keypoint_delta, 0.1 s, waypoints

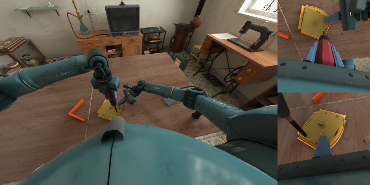R -135 552 350, -77 56 -30, -36 0 93, 0. L -146 386 291, 0 100 -1, 99 0 -15, 33. Base. Camera 587, 0 77 63, 100 0 0

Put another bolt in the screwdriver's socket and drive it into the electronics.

R501506498501501501501501501 L499500503467500506533500495 B500500500
